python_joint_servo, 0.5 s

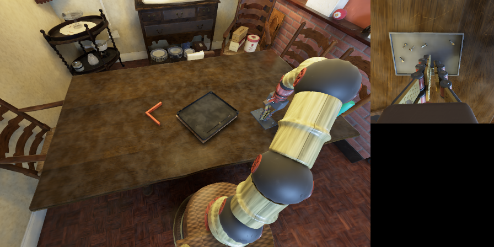R joints 44 21 27 81 0 51 34, 482 -432 793, 0 0 -100, -98 -22 1, 6. Torso joints 46. Base. Camera 47 169 1528, 56 -13 -82, -22 -97 0
arm.servo_j([0.763, 0.368, 0.475, 1.414, -0.001, 0.883, 0.589])
arm.gripper.move(0.006)
torso.move(0.046)
base.move(0.000, 0.000, 0.000)

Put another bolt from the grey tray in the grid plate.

arm.servo_j([0.674, 0.149, 0.492, 1.583, 0.020, 0.836, 0.608])
arm.gripper.move(0.004)
